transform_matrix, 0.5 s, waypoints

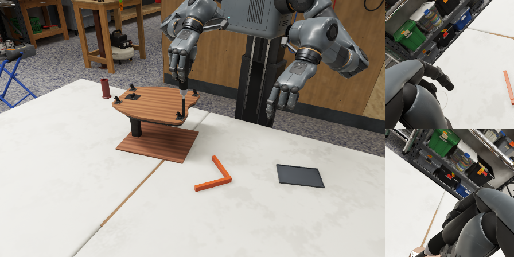R 614 98 1092, 9 1 -100, 98 18 9, 19, tips 11 29 123, 25 65 123, 6 64 124, -14 43 56. L 532 390 1053, 0 0 -100, -100 0 0, 46, tips 16 -4 122, 27 -89 124, 6 -44 75, -13 -41 66. Base. Camera 1197 638 1406, -64 -55 -54, -66 75 2
right matrix: -0.185 0.979 0.091 0.614 0.983 0.184 0.012 0.098 -0.005 0.092 -0.996 1.092; gripper: 0.019; thumb: 0.011 0.029 0.123; index: 0.025 0.065 0.123; middle: 0.006 0.064 0.124; ring: -0.014 0.043 0.056
left matrix: -0.003 -1.000 0.001 0.532 -1.000 0.003 -0.001 0.390 0.001 -0.001 -1.000 1.053; gripper: 0.046; thumb: 0.016 -0.004 0.122; index: 0.027 -0.089 0.124; middle: 0.006 -0.044 0.075; ring: -0.013 -0.041 0.066
base: 0.000 0.000 0.000

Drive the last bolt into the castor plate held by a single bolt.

right matrix: -0.185 0.978 0.092 0.614 0.983 0.184 0.018 0.097 0.000 0.094 -0.996 1.090; gripper: 0.005; thumb: 0.019 0.064 0.108; index: 0.024 0.052 0.119; middle: 0.006 0.046 0.116; ring: -0.013 0.043 0.056
left matrix: -0.013 -1.000 0.007 0.531 -1.000 0.013 -0.007 0.391 0.007 -0.007 -1.000 1.053
base: 0.000 0.000 0.001
